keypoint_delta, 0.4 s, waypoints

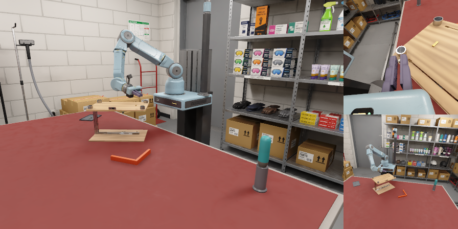R -193 233 1320, 77 27 -58, -60 1 -80, 7. Base. Camera 450, 0 26 97, 100 -1 0

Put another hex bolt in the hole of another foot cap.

R520501484502499503497498496 B500500500
